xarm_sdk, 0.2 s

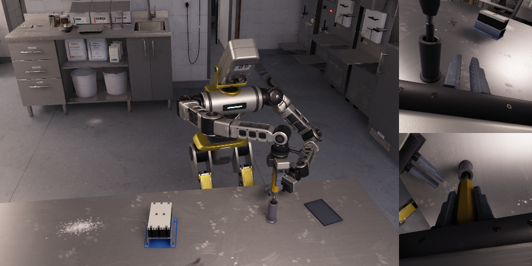R 536 31 967, 0 1 -100, 99 -15 0, 28. L 458 44 848, 36 -92 -15, -93 -36 0, 15. Base. Camera 1625 -582 1864, -84 23 -49, 26 97 0
right.set_servo_cartesian([535.8, 30.6, 966.6, 179.9, -0.4, 81.1])
right.set_gripper_position(215)
left.set_servo_cartesian([457.9, 44.3, 848.2, 178.9, -81.6, -67.5])
left.set_gripper_position(119)
base.move(0.0, 0.0, 0.0)

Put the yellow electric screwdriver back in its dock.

right.set_servo_cartesian([535.6, 30.0, 943.4, 179.8, -0.4, 81.1])
right.set_gripper_position(0)
left.set_servo_cartesian([457.8, 44.4, 848.3, 179.1, -81.7, -67.7])
